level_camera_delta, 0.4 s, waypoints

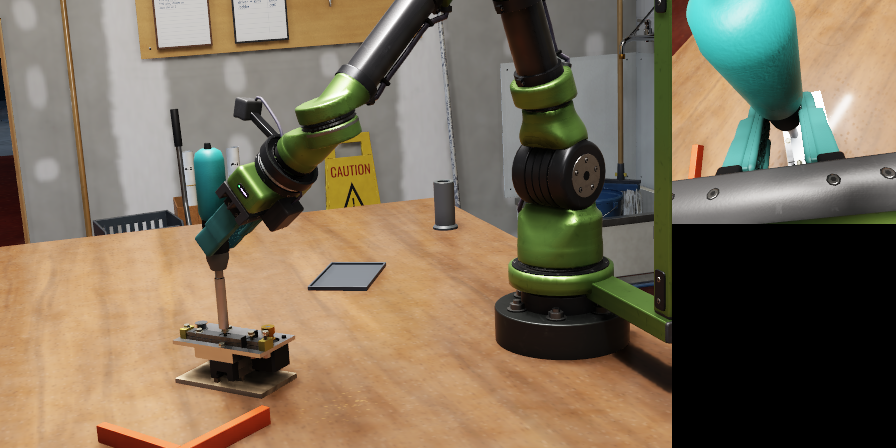R -154 271 1189, -63 64 43, 56 0 83, 30. Camera 455, -1 22 98, 100 7 0

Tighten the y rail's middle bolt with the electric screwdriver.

R502507500499500499471
